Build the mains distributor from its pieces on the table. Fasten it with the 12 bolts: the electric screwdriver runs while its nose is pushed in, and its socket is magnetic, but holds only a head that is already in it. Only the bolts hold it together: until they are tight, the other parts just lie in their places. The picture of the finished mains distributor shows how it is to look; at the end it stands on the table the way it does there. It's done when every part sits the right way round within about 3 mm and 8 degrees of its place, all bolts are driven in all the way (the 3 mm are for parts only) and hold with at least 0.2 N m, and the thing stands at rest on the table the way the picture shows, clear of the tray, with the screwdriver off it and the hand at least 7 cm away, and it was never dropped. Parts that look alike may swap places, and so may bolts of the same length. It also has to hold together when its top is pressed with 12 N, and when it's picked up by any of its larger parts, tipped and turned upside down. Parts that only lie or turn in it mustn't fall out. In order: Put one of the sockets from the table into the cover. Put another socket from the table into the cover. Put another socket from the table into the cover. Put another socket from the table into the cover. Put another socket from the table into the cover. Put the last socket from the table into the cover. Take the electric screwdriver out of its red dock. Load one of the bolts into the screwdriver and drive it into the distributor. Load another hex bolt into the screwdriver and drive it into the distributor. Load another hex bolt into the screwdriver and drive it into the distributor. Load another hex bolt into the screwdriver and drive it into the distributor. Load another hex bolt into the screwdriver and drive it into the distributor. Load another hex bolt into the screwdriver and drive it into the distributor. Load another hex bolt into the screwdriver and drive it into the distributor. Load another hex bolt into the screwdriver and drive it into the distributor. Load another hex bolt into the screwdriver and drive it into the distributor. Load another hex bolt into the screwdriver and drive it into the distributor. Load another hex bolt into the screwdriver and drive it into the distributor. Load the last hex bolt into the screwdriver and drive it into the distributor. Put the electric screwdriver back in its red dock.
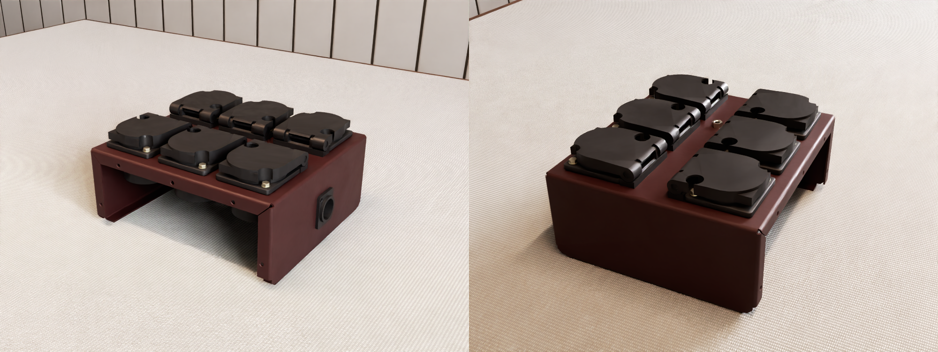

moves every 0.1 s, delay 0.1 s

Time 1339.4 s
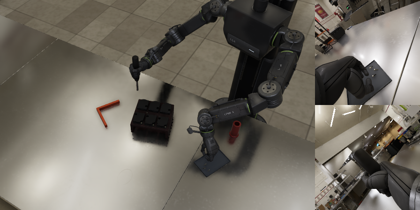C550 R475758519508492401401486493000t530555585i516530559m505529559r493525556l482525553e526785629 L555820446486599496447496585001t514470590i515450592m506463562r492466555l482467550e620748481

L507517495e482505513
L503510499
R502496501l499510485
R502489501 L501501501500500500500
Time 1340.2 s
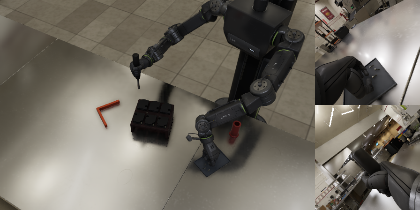C550 R477752517509491401401491492000t530555585i516530559m505529559r493525556l482525553e524782628 L558826444492600495443500582001t514470590i515450592m506463562r492466555l482467550e614749485

R534490456497498481500
R536495453496497479500e510510450
R536496452496498478500
R535499452496498478500e521506446
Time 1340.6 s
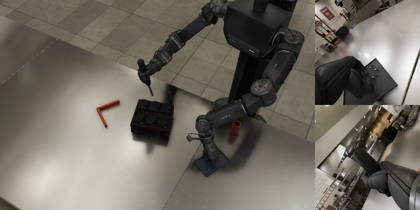C550 R487749502508484402401512490000t530555586i516530559m505529559r493525556l482525553e526785614 L558826443492600495443500582001t514470590i515450592m506463562r492466555l482467550e614750485

R536502452496498478500
R537504452496498478500e528503449
R538507453496498478500m499509490
R537510453496498478500
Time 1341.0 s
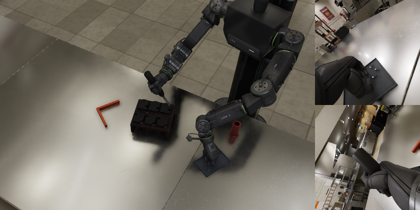C550 R499750486506477403408537486000t530555585i516530559m505529559r493525556l482525553e534788597 L558826443492600495443499582001t514470590i515450592m506463562r492466555l482467550e614750485

R536518454497497479500i502507487
R532529459497498481500e532501467
R527540466498498484500e521500480
R519545477498499488500r498512488l499510484e512502492
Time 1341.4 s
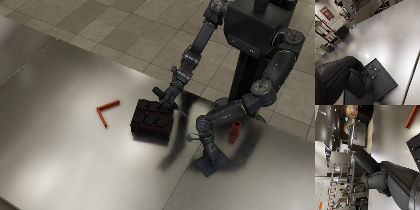C550 R510757470502471404420556481000t530555585i517530559m504529559r493525556l482525553e546788582 L558826443492600495443499582001t514470590i515450592m506463562r492466555l482467550e614750485

R511544487m500509490e506502499
R505535495500500496500
R502525499r499512488
R501513501
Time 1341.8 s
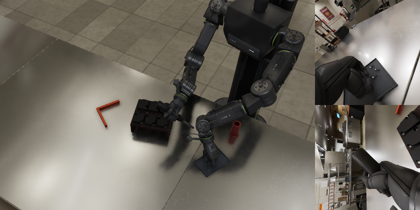C550 R514770465500469405425563480000t530555585i517530559m504529559r492525556l482525553e550789581 L558826443492600495443499582001t514470590i515450592m506463562r492466555l482467550e614750485

Rt499503498
hold
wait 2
Rl500510484
hold
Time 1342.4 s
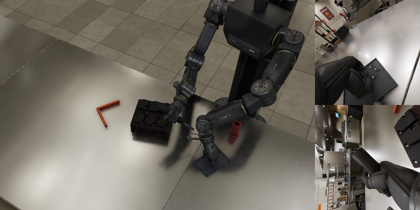C550 R514773465500469405425563480000t530555585i517530559m505529559r493525556l482525553e551790581 L558826443492600495443499582001t514470590i515450592m506463562r492466555l482467550e614750485

hold
Ri501507488m500509490
Rt498504498
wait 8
L497500499500501500500
Rl499510485 L494501497500502500500
L492503496500503500500
Rm501509489 L494504496499503500500
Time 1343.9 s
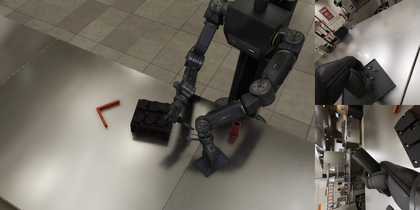C550 R514773465500469405425563480000t530555585i517530559m505529559r493525556l482525553e551790581 L557827442492600496444499583001t514470590i515450592m506463562r492466555l482467550e613750486

L496505498
L499506500
L500505501
Rm500509489 L501503501
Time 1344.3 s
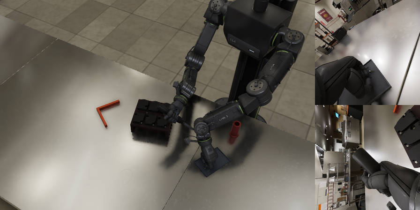C550 R514773465500469405425563480000t530555585i517530559m505529559r493525556l482525553e551790581 L555829441492600495446500584001t514470590i515450592m506463562r492466555l482467550e611753488

L501502501500500500500
hold
Rm499509490 L501501502
hold
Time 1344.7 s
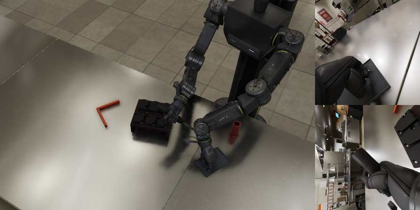C550 R514773465500469405425563480000t530555585i517530559m505529559r493525556l482525553e551790581 L555830441492600495446500584001t514470590i515450591m506463562r492466555l482467550e610754489

hold
hold
hold
Lt501501501
hold
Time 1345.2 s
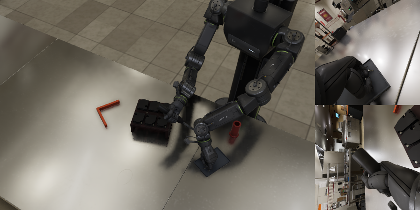C550 R514773465500469405425563480000t530555585i517530559m504529559r493525556l482525553e551790581 L555830441492600495446500584001t514470590i515450591m506463562r492466555l482467550e610754489

Rt498503498
Li500501501
L500500502
Lt500499501i500502501
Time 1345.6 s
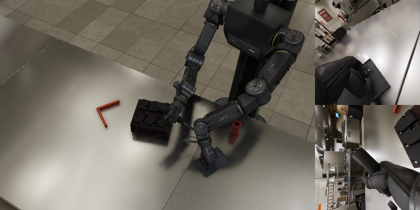C550 R514773465500469405425563480000t530555585i517530559m504529559r493525556l482525553e551790581 L555830441492600495446500584001t515470590i515451591m506463562r492466555l482467550e610754489

Lt500496500i501505500
Lt500496500
Lt500496500i501505500
Lt500499500i499500500
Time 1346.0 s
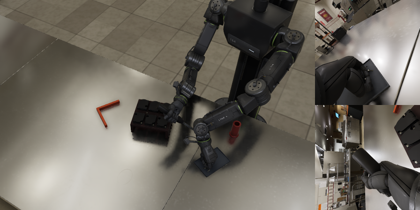C550 R514773465500469405425563480000t530555585i517530559m504529559r493525556l482525553e551790581 L555830441492600495446500584000t515467590i516455591m506463562r492466555l482467550e610754489

Lt500500499i500502499
Ri501508488m500509489 Lt500498498i500503498m500500498r500499498l500500498
Lm500500497r500500497
Lt500497499
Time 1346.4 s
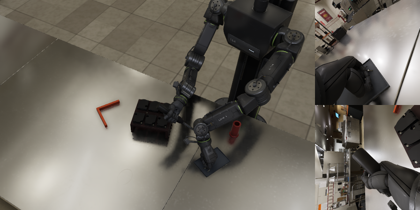C550 R514773465500469405425563480000t530555585i516530559m505529559r493525556l482525553e551790581 L555830441492600495446500584000t515467590i516456591m506463561r492466554l482467549e610754489

Lm500500497r500500498l501500498
Lr500499498
Lm500500498l500499498
L501499502m500500498r500499498
Rt498504498r498512487 L501498502m500500498l500499499
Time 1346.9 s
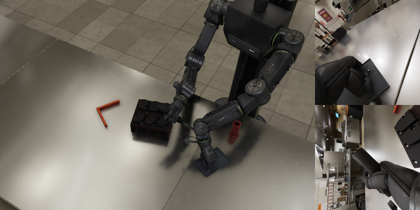C550 R514773465500469405425563480000t530555585i516530559m505529559r493525556l482525553e551790581 L555830441492600495446500584000t515467590i516456591m506463557r492465551l482467546e610754489

L501497502m500500498r500499498l500499499
L501495501t500498499
L501493501
L501492501
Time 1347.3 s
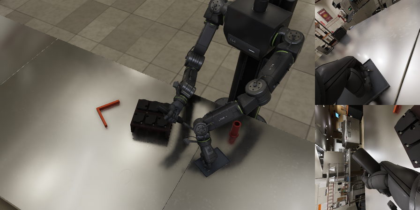C550 R514773465500469405425563480000t530555585i516530559m505529559r492525556l482525553e551790581 L555829441493600496446500584000t515467590i516456591m506463555r492464549l482466545e610754489

Lt500499499m500500501r500501501
Ri501507487 Li500502499
hold
L501498502l500501501
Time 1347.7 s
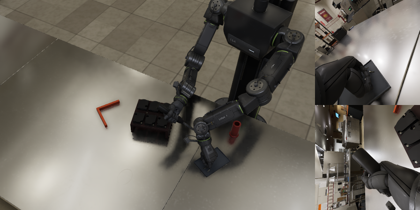C550 R514773465500469405425563480000t530555585i516530559m505529559r492525556l482525553e551790581 L555828441492600496446500584000t514467590i516456591m506463556r492465550l482466545e611752488

hold
Rt499503498 Lm500500501r500500501
hold
hold
hold
Rr499512487
hold
hold
hold
hold
Rr499512488
hold
Rm500509490
hold
Ri502507488
hold
hold
hold
hold
hold
Rt498504498
hold
hold
hold
Rl499510484
hold
Ri501507487
Rr498512488
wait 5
Lt501499500
L503498502
L507495504500499500500e504492494
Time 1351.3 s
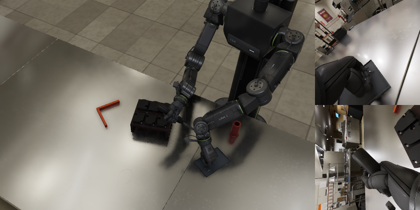C550 R514773465500469405425563480000t530555586i517530559m505529559r492525556l482525553e551790581 L555828441492600496446500584000t515467590i516456591m506463557r492465551l482466546e611752488

L514493508500498500500
L526494514500496500500t500498499e517476482
L537497519500495500500e523473480
L544498522500494500500
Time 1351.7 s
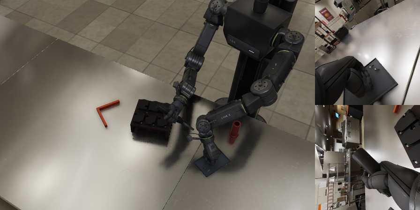C550 R514773465500469405425563480000t530555586i517530559m505529559r492525556l482525553e550791581 L560826444492600495444500583000t515467590i516456591m506463557r492465551l482466546e614748484

L543499521501494499500
Rr499512487 L534501517501495499500
L524504512501496499500
R500499501 L513507507e503501499
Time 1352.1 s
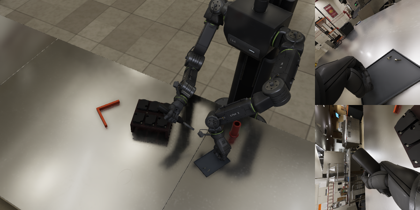C550 R514773465500469405425563480000t530555586i517530559m505529559r493525556l482525553e551790581 L572826450493600494439500579000t515467590i516456591m506463557r492465551l482466546e624741478

L506508504
hold
Lt500499500
Li500501500
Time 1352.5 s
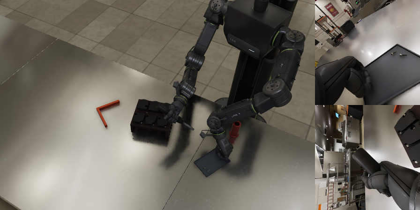C550 R514773465500469405425563480000t530555586i517530559m505529559r493525556l482525553e551790581 L575829451493600495438500579000t515467590i516456591m506463557r492465551l482466546e625741478

Lt500501500i500499500
Lt500502500i500498500
Rt499504498 Lt500503500i500497500
Lt500504500i499494500m500500502r500500502l500500501
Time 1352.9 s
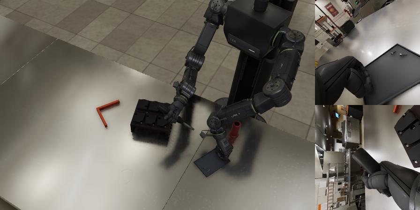C550 R514773465500469405425563480000t530555586i517530559m505529559r493525556l482525553e551790581 L575829451493600495438500578000t515469590i516455591m506463557r492465551l482466546e625741478

Lm500501504l501501502
Ll501501502
Ri501508488m500509489 Lm499500503r500500502l500501502
hold
Rr498512488 Lr500500502l500500501
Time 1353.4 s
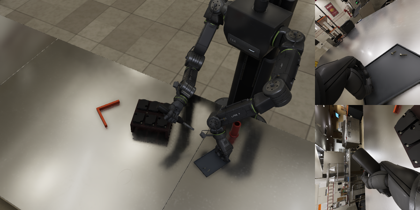C550 R514773465500469405425563480000t530555586i516530559m505529559r493525556l482525553e551790581 L575829451493600495438500578003t515472590i515450591m505464561r492466553l482468548e625741478

Lm500500501r500501502l500499501
hold
Ll500500501
hold
Rr499512488
hold
Rt498504498
hold
Rm499509490
hold
Rt498504497
hold
L501494501500502500500
Rl500510484 L501489501501504501500
L501487500502509502500
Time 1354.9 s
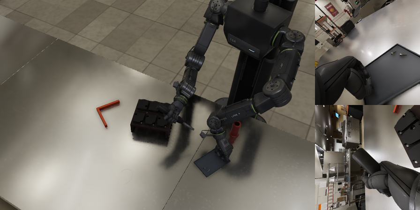C550 R514773465500469405425563480000t530555585i516530559m504529559r493525556l482525553e551790581 L575829451493600495438500579003t515472590i515449591m505464562r492467556l482467550e625741478

Rm500509490 L501490500504514503500
L501494499506519504500
Rt498503498 L501496499507522504500
L500496499507523504500
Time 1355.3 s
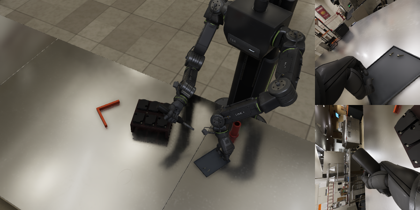C550 R514773465500469405425563480000t530555585i516530559m504529559r493525556l482525553e551790581 L575826451490600500450495586003t515472590i515449591m505464562r492467556l482467550e630738475

L500496499507524504500
L500496499507524505500e527501493
Rl499510485 L500496499506524505500
Ri502507487m500509489 L500496499506524505500
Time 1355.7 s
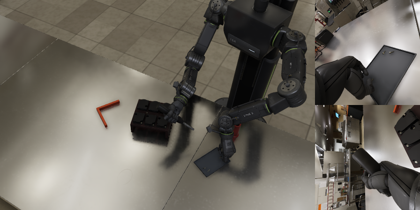C550 R514773465500469405425563480000t530555585i516530559m504529559r493525556l482525553e551790581 L575825451487599511475486596003t515472590i515449591m505464562r492467556l482467550e638736473

L500496499505524505500
Rt499503499 L500497499504524504500
L500497499503525504500
L499497499503525504500
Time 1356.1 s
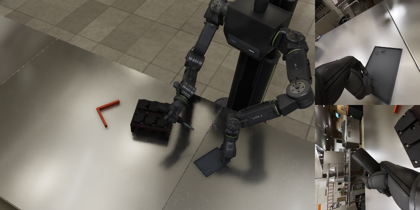C550 R514773465500469405425563480000t530555585i517530559m505529559r493525556l482525553e551790581 L574824450486597521503479598003t515472590i515449591m505464562r492467556l482467550e646736471

L500498499502525504500
L500499500501525504500
L500499500500525503500e511506500
L500499500499525503500
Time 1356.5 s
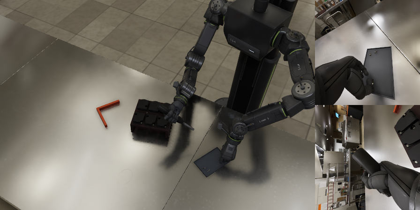C550 R514773465500469405425563480000t530554586i517530559m505529559r493525556l482525553e551790581 L574823450490596527532477592003t515472590i515449591m505464562r492467556l482467550e651737470

Ri501507487 L500500500498524503500
Rt498504497 L499500501498524504500
Rm501509490 L499500501498525504500
L499500501498525504500
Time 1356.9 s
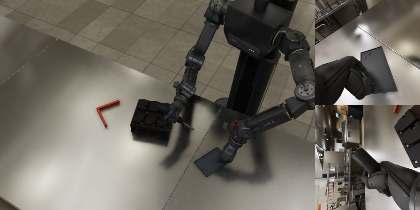C550 R514773465500469405425563480000t530554586i517530559m505529559r493525556l482525553e551790581 L574824450494596529558480579003t515472590i515449591m505464562r492467556l482467550e654738471

L500500500497525504500
Rm500509490 L500500501497525504500
L500500500497525503500
L499500501497525503500
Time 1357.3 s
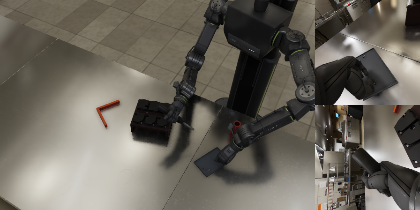C550 R514773465500470405425563480000t530555585i517530559m505529559r493525556l482525553e551790581 L574824449498596527579485560003t515472590i515449591m505464562r492467556l482467550e655740471

L499500501498525503500
Rm499509490 L500500502498525504500
L500500502498525504500
L500500501497525504500
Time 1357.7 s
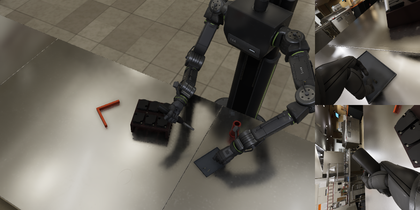C550 R514773465500470405425563480000t530555585i517530559m505529559r493525556l482525553e551790581 L574824449502597525593489535003t515472590i515449591m505464562r492467556l482467550e656746471

L500500501497525504500
L500500501497525504500
L500500501497525503500
L500501501497525503500
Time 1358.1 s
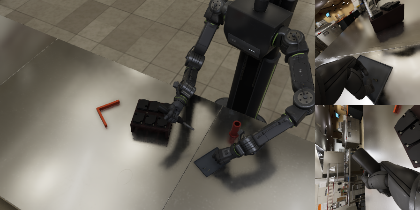C550 R514773465500470405425563480000t530555585i517530559m504529559r493525556l482525553e551790581 L574825449504598521600494508003t515472590i515449591m505464562r492467556l482467550e654751473

Rt499503499 L499501501497525503500
L499500501497525503500e477508504
Ri501508488 L500500502498525503500
L500500502498524503500
